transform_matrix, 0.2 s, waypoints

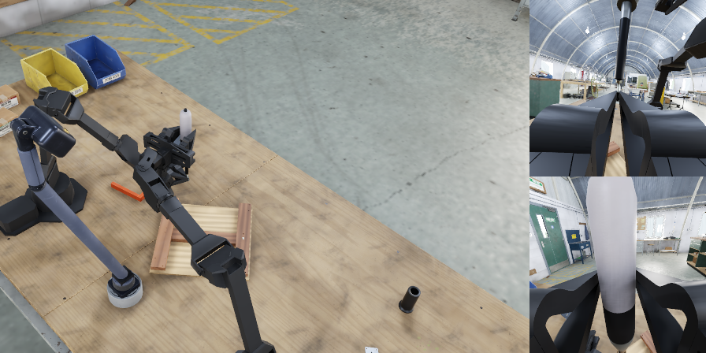R 292 44 442, 97 23 0, 23 -97 1, 32. L 281 41 266, 10 -96 28, -100 -9 4, 2. Camera -453 -778 1339, 59 43 -69, 66 -74 10
right matrix: -0.003 0.226 0.974 0.292 0.008 -0.974 0.226 0.044 1.000 0.009 0.001 0.442; gripper: 0.032
left matrix: 0.012 -0.995 0.097 0.281 0.282 -0.090 -0.955 0.041 0.959 0.039 0.280 0.266; gripper: 0.002

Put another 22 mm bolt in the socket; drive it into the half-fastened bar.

right matrix: -0.003 0.227 0.974 0.293 0.008 -0.974 0.227 0.043 1.000 0.008 0.001 0.442; gripper: 0.022
left gripper: 0.000
